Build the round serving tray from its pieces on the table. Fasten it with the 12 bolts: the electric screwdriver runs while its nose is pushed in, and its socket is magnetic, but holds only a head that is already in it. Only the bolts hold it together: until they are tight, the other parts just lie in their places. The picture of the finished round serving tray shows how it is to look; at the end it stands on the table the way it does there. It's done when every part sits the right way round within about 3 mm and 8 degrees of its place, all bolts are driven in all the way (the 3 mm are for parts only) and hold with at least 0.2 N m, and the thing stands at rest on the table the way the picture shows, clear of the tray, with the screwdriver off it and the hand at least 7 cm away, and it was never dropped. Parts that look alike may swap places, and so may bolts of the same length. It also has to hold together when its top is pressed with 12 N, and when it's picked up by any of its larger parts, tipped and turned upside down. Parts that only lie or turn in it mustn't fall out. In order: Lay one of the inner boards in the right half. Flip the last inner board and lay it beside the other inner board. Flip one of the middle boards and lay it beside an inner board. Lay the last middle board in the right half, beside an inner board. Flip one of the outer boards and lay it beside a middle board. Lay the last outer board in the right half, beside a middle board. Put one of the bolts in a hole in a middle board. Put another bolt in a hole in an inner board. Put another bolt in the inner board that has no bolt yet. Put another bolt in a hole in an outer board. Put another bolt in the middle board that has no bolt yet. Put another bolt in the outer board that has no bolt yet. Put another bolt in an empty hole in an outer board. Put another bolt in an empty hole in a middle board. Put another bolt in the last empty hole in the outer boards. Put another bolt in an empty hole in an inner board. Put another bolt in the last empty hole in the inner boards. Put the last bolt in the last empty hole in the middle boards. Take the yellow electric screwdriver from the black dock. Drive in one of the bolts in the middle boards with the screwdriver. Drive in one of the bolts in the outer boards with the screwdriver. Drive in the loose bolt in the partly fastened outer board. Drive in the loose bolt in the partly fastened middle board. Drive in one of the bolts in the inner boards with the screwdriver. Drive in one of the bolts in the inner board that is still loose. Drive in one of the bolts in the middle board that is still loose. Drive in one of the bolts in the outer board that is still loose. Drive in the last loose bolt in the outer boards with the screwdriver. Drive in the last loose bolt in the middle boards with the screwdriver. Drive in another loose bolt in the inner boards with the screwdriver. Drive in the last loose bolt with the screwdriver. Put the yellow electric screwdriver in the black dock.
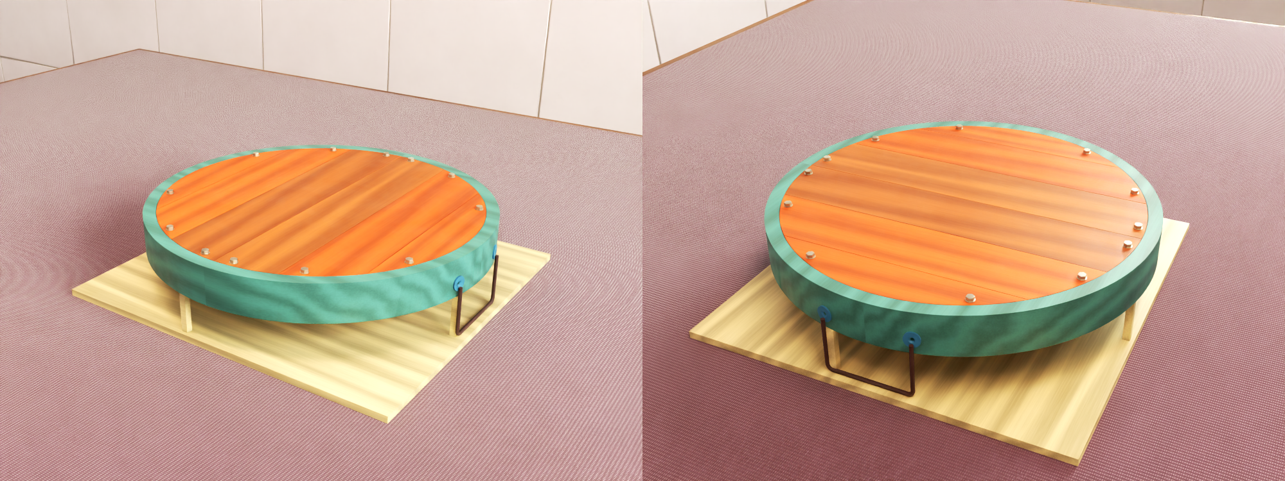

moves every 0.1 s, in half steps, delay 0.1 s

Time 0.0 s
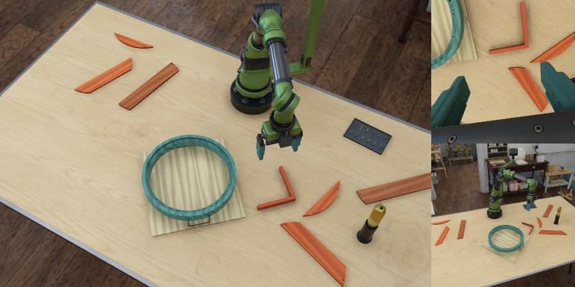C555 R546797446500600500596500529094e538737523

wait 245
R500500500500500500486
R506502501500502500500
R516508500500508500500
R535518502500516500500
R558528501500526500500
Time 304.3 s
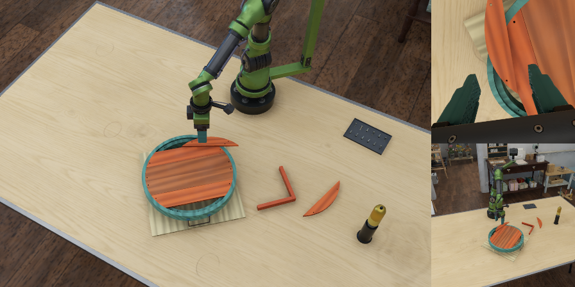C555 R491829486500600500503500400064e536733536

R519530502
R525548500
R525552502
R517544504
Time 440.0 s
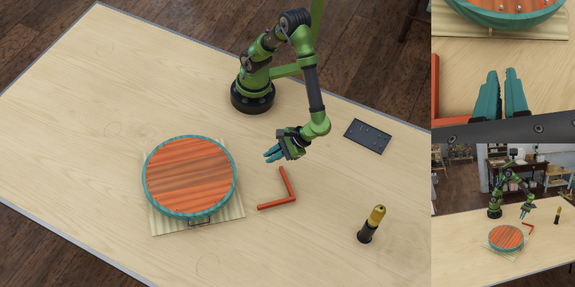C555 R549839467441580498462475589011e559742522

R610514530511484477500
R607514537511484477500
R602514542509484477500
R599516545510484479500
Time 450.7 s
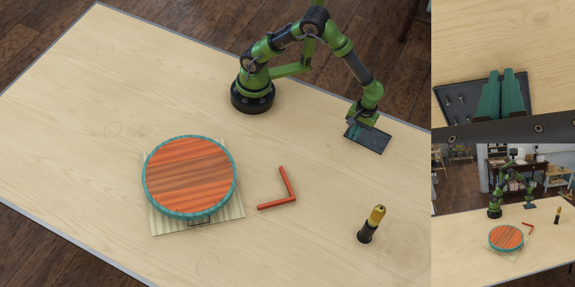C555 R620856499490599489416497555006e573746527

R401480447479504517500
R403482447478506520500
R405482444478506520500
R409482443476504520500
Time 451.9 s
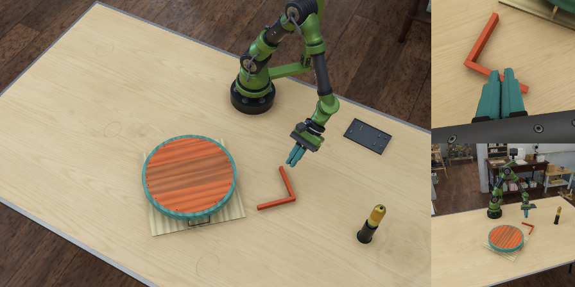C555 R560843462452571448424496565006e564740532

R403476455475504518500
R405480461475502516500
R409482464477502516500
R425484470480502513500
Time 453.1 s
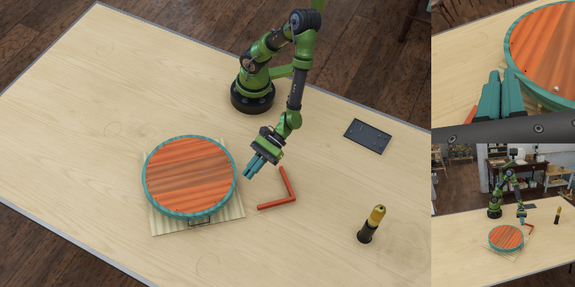C555 R525835447438542434427500568006e566744524

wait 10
R498500499
R489502498
R477504497
R460508495
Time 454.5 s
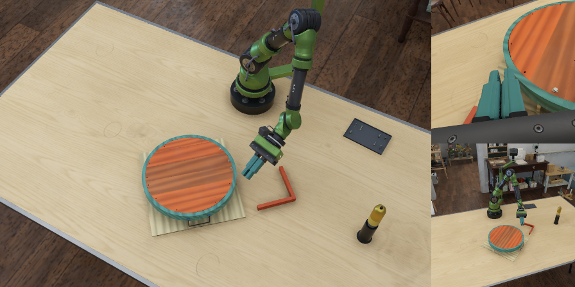C555 R524835446438542434427500568006e566744524

R447512492
R449512491
R459510493
R477512497
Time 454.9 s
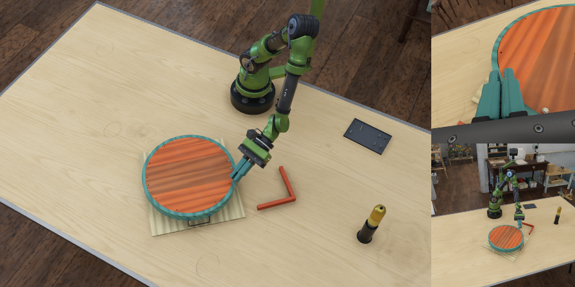C555 R515837445438542434427500568006e564745519

R492512500
R500510500
R500506500
R500504498
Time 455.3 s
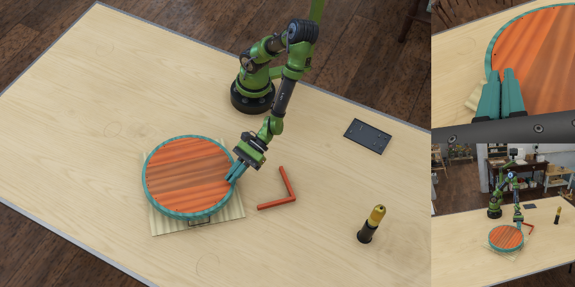C555 R512839445438542434427500568006e564747516

R498504499
hold
hold
hold
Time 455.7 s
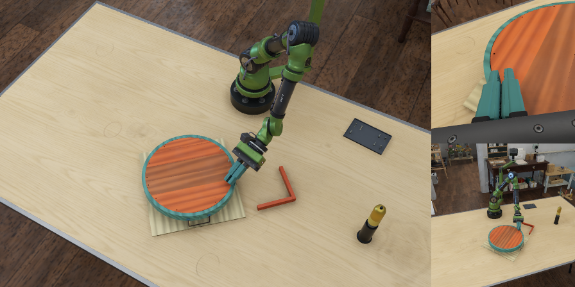C555 R511840444438542434427500568006e564747515

R500502500
hold
hold
hold
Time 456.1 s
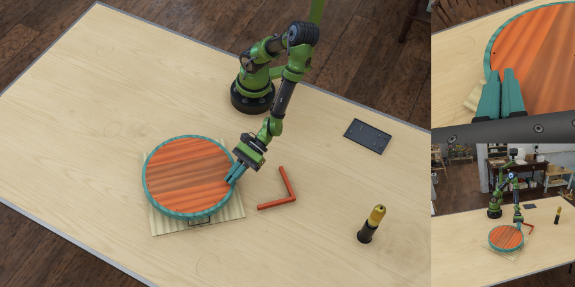C555 R511840444438542433427500568006e564748515

hold
hold
hold
hold
hold
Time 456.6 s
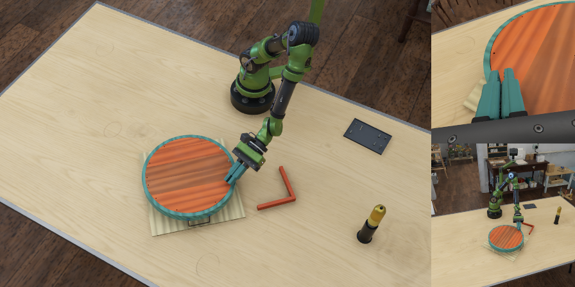C555 R511840444438542434427500568006e564748515

hold
hold
hold
hold
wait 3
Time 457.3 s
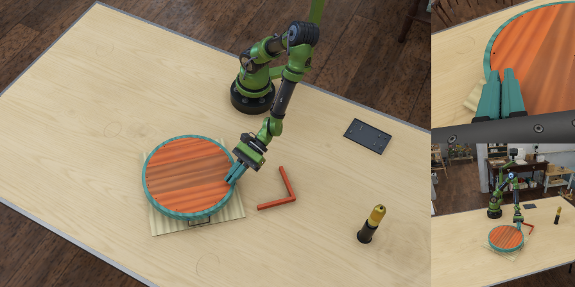C555 R511840444438542434427500568006e564748515

hold
hold
hold
hold
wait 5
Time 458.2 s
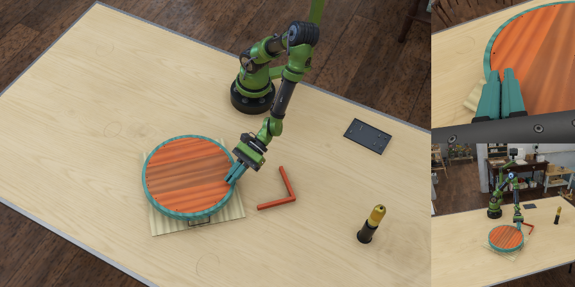C555 R511840444438542434427500568006e564748515

R500500500500500500514
R500500500500500500505
hold
hold
hold
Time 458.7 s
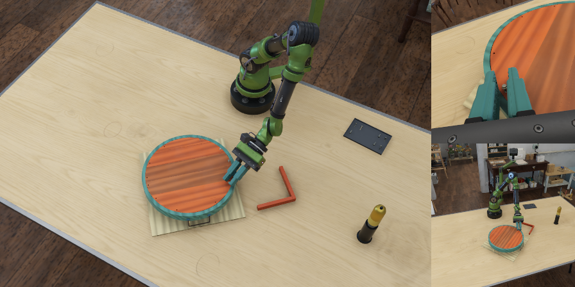C555 R511840444438542434427500568011e564748515

hold
hold
R502492500
R507480503
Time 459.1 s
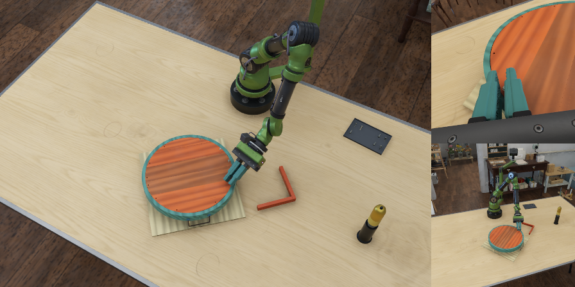C555 R511840444438542434427500568011e564748515

R522478505503500497500
R541484509507500494500
R567490513512500491500
R588498518515500486500
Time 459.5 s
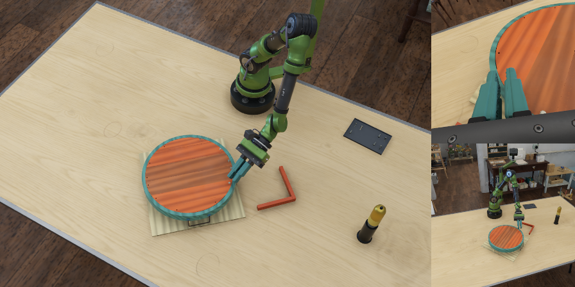C555 R518836446439546435427500568011e562743523

R601504526519500483500
R598510535519498485500
R598514543521498483500
R595516548521500483500
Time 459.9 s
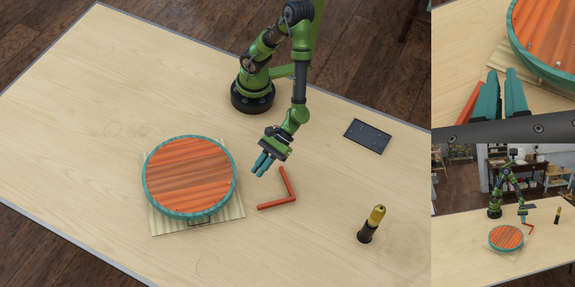C555 R536837451445559441426499567011e561740529

R596516550521500483500
R596518550521498483500
R595518548523498482500
R597516545523500482500
